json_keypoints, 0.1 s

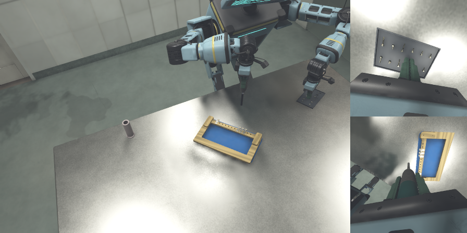R 467 -209 279, 0 -1 -100, 81 -58 1, 36. L 486 208 15, 4 3 -100, 51 -86 0, 2. Base. Camera 1320 -745 1197, -65 14 -75, 33 93 -12
{"right": {"points": [466.9, -207.9, 398.8, 444.6, -192.9, 278.6, 490.1, -225.6, 279.1]}, "left": {"points": [480.8, 204.4, 135.3, 491.5, 198.3, 15.5, 480.4, 217.0, 15.5]}, "base": [0.0, 0.0, 0.000]}

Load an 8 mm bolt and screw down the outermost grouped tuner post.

{"right": {"points": [466.8, -207.7, 400.0, 459.1, -203.2, 279.9, 475.4, -214.9, 280.1]}, "left": {"points": [480.1, 204.7, 138.3, 490.2, 199.5, 18.5, 480.0, 216.7, 18.5]}, "base": [-0.1, -0.2, 0.000]}
